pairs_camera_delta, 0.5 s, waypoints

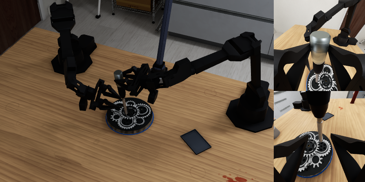R -82 47 1557, 90 39 22, -12 69 -72, 50. L -69 -48 1458, -87 -3 49, 38 -67 64, 35. Camera 1231, -1 -73 -68

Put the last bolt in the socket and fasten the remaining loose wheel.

R: position x=+11 y=-27 z=-28 rotation rx=-3.1 ry=+13.8 rz=-8.7 | L: position x=+4 y=-52 z=-57 rotation rx=+0.8 ry=-1.2 rz=+4.3 grip=-10
